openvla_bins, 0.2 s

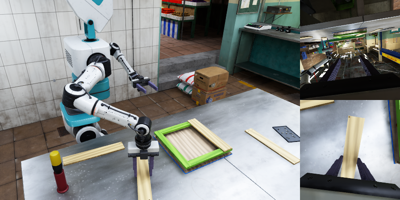R -31 331 1005, -2 88 48, 100 -3 9, 56. L 4 -67 1469, 49 41 -77, 87 -22 44, 76. Base. Camera 1555, 2 -88 -47

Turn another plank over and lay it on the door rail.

130 105 123 128 140 134 93 128 128 128 128 128 128 152 128 128 128
